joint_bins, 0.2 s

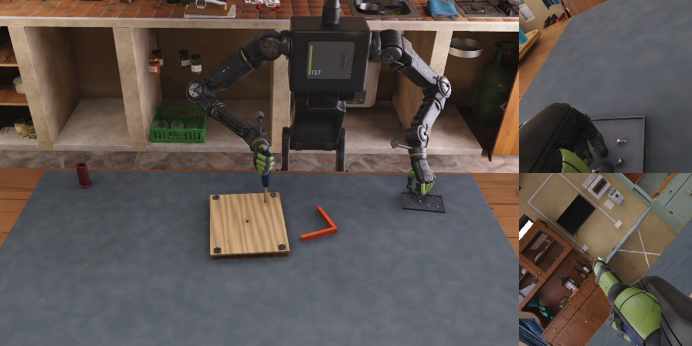R joints 6 57 -49 119 108 42 22, 460 -181 229, 64 77 3, 76 -64 8, 0, tips 65 95 80, 22 45 73, 5 44 73, -11 42 73, -29 45 71. L joints -24 49 -12 120 5 -51 70, 350 315 15, 11 -17 -98, -92 -38 -4, 0, tips 18 -37 107, 19 -58 108, 6 -44 74, -10 -40 66, -22 -39 59. Torso joints 468. Base. Camera 1916 -252 1201, -82 0 -57, 0 100 1

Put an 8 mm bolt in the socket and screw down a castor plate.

129 130 129 132 133 128 123 0 128 128 128 128 128 128 128 128 128 128 128 128 128 128 128 128 128 128 128 128 128 128 0 128 128 128 128 128 128 128 128 128 128 128 128 128 128 128 128 128 128 128
